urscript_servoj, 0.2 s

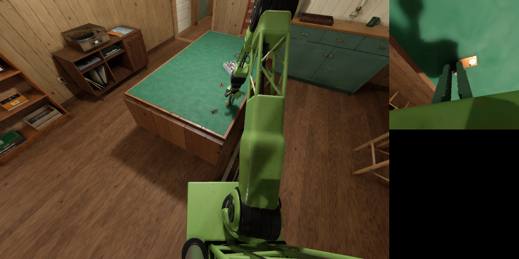R joints 7 52 104 1 24 -147, 852 -104 10, 0 0 -100, 65 76 0, 13. Torso joints 647. Base. Head 0 54. Camera 13 195 799, 59 0 -81, 0 -100 0
servoj([0.1304, 0.9084, 1.8217, 0.0121, 0.4135, -2.5633])
rq_move(224)
set_torso([0.647])
set_base([0.000, 0.000, 0.0000])
set_head([-0.0010, 0.9440])

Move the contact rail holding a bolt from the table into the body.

servoj([0.1304, 0.9006, 1.8221, 0.0124, 0.4206, -2.5636])
rq_move(254)
